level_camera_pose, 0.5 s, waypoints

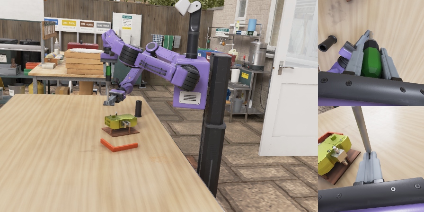R -266 450 1715, -38 29 -88, -92 0 40, 1. L -269 283 1702, -1 100 0, -99 -1 -12, 32. Base. Camera 1320, 2 25 97, 100 -7 0
R434612679462529412408500540001 L433571675499600500401499488032 B500500500

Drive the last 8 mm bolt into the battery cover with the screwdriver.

R434612679462529412408500540003 L433571675500600500411499455026
